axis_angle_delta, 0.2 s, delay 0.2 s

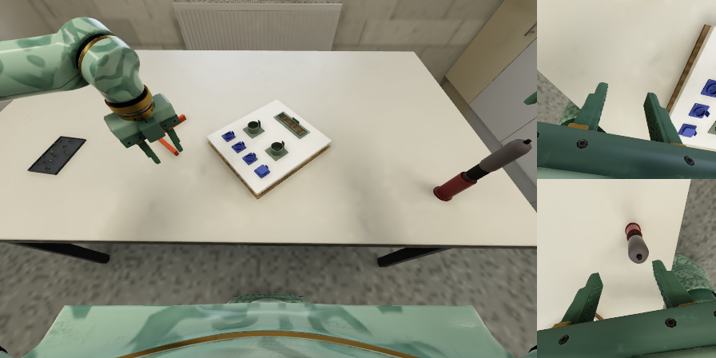R 458 -505 280, 0 0 -100, -97 -25 0, 62. L 470 239 152, 1 0 -100, 64 -77 0, 46. Base. Head 0 58. Camera 174 0 507, 53 0 -85, 0 -100 0

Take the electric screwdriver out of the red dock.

right position: -0.7 -0.1 -1.2
left position: 0.0 0.0 0.0
